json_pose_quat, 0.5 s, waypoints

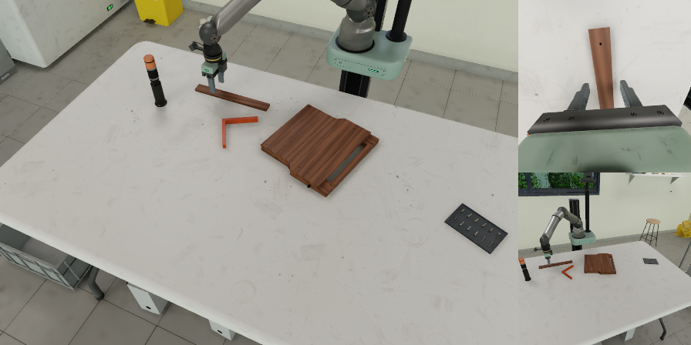R 541 -398 808, 0 0 -100, -100 0 0, 56. Base. Camera 1634 326 1849, -56 -29 -77, -42 91 -3
{"arm": {"position": [0.541, -0.398, 0.808], "rotation": [0.001, 0.708, -0.706, 0.001], "gripper": 0.056}, "base": [0.000, 0.000, 0.000]}

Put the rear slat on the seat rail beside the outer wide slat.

{"arm": {"position": [0.542, -0.399, 0.779]}}
